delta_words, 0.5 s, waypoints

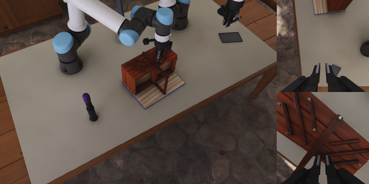R 118 914 829, 0 100 0, 28 0 96, 11. L 480 796 980, 0 100 1, -49 0 87, 14. Camera 1119, 0 83 55, 100 0 0

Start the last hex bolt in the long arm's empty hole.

R down 1 ccw 8 L down 1 tipaway 0
